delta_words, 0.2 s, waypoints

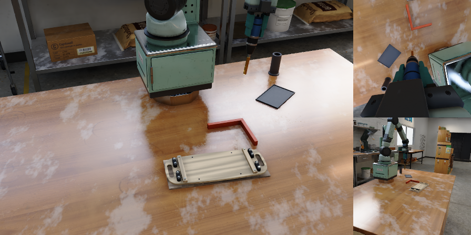R 267 494 1164, -11 98 -14, -98 -13 -17, 36. Camera 1541, 0 59 81, 100 0 0

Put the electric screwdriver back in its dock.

R right 30 away 40 tipaway 1 close 9
